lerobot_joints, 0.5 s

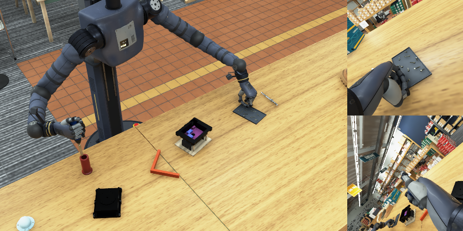R joints -29 37 53 97 141 -70 9, 350 -470 292, 29 95 11, 95 -30 11, 0, tips 66 94 79, 22 40 78, 5 34 72, -11 33 71, -29 46 77. L joints 37 36 -32 67 53 -54 6, 644 317 -2, -7 -16 -98, -99 9 5, 0, tips 18 -41 104, 19 -53 105, 7 -43 67, -10 -41 59, -21 -40 54. Torso joints 682. Base. Camera 1419 -1171 1415, -48 56 -67, 76 65 -1
{"right_j1.pos": -29.5, "right_j2.pos": 36.5, "right_j3.pos": 53.4, "right_j4.pos": 97.4, "right_j5.pos": 140.8, "right_j6.pos": -69.8, "right_j7.pos": 8.7, "right_grip.pos": 0, "right_thumb_x.pos": 65.8, "right_thumb_y.pos": 94.4, "right_thumb_z.pos": 79.1, "right_index_x.pos": 21.6, "right_index_y.pos": 39.9, "right_index_z.pos": 78.1, "right_middle_x.pos": 5.3, "right_middle_y.pos": 33.9, "right_middle_z.pos": 71.7, "right_ring_x.pos": -11.1, "right_ring_y.pos": 33.3, "right_ring_z.pos": 70.8, "right_little_x.pos": -28.6, "right_little_y.pos": 45.7, "right_little_z.pos": 77.2, "left_j1.pos": 36.7, "left_j2.pos": 36.2, "left_j3.pos": -32.4, "left_j4.pos": 67.0, "left_j5.pos": 52.8, "left_j6.pos": -54.0, "left_j7.pos": 5.6, "left_grip.pos": 0, "left_thumb_x.pos": 18.3, "left_thumb_y.pos": -40.6, "left_thumb_z.pos": 103.7, "left_index_x.pos": 19.2, "left_index_y.pos": -53.3, "left_index_z.pos": 105.4, "left_middle_x.pos": 6.7, "left_middle_y.pos": -43.4, "left_middle_z.pos": 66.9, "left_ring_x.pos": -9.6, "left_ring_y.pos": -40.6, "left_ring_z.pos": 59.1, "left_little_x.pos": -20.9, "left_little_y.pos": -39.8, "left_little_z.pos": 53.6, "t1.pos": 681.5, "forward.pos": 0.0, "left.pos": 0.0, "turn_left.pos": 0.0}

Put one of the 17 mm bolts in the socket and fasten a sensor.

{"right_j1.pos": -29.6, "right_j2.pos": 36.6, "right_j3.pos": 53.5, "right_j4.pos": 97.6, "right_j5.pos": 140.7, "right_j6.pos": -69.7, "right_j7.pos": 8.7, "right_grip.pos": 0, "right_thumb_x.pos": 64.2, "right_thumb_y.pos": 95.3, "right_thumb_z.pos": 79.3, "right_index_x.pos": 21.6, "right_index_y.pos": 39.3, "right_index_z.pos": 73.4, "right_middle_x.pos": 5.3, "right_middle_y.pos": 35.2, "right_middle_z.pos": 66.0, "right_ring_x.pos": -11.1, "right_ring_y.pos": 33.9, "right_ring_z.pos": 66.5, "right_little_x.pos": -28.7, "right_little_y.pos": 45.6, "right_little_z.pos": 75.5, "left_j1.pos": 36.7, "left_j2.pos": 35.7, "left_j3.pos": -32.1, "left_j4.pos": 66.5, "left_j5.pos": 52.6, "left_j6.pos": -52.6, "left_j7.pos": 5.1, "left_grip.pos": 0, "left_thumb_x.pos": 17.3, "left_thumb_y.pos": -36.6, "left_thumb_z.pos": 106.7, "left_index_x.pos": 18.2, "left_index_y.pos": -57.3, "left_index_z.pos": 108.4, "left_middle_x.pos": 6.8, "left_middle_y.pos": -43.5, "left_middle_z.pos": 71.0, "left_ring_x.pos": -9.6, "left_ring_y.pos": -39.8, "left_ring_z.pos": 63.5, "left_little_x.pos": -21.0, "left_little_y.pos": -39.0, "left_little_z.pos": 57.1, "t1.pos": 681.6, "forward.pos": 0.0, "left.pos": 0.0, "turn_left.pos": 0.0}
